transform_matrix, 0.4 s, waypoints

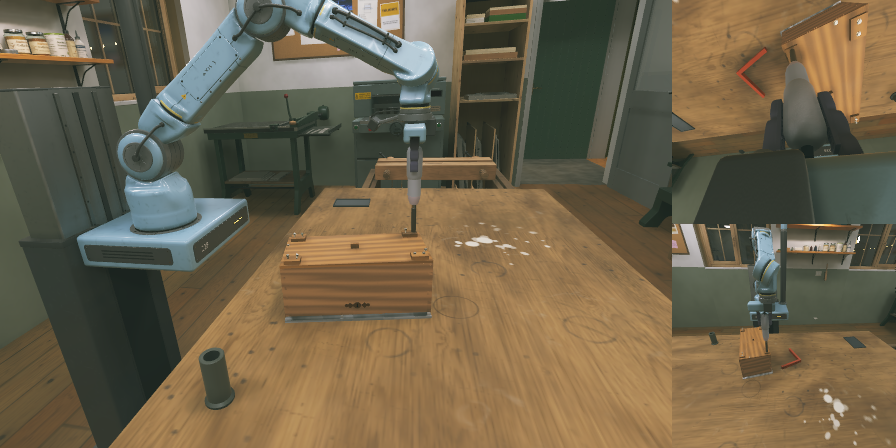R 664 65 303, 1 0 -100, 0 -100 0, 34. Base. Camera 664 -782 479, -20 91 -35, 98 20 -5
matrix: 1.000 0.003 0.007 0.664 0.003 -1.000 -0.002 0.065 0.007 0.002 -1.000 0.303; gripper: 0.034
base: 0.000 0.000 0.000

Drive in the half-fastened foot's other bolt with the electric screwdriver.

matrix: 1.000 0.000 -0.001 0.664 0.000 -1.000 -0.002 0.065 -0.001 0.002 -1.000 0.304; gripper: 0.000
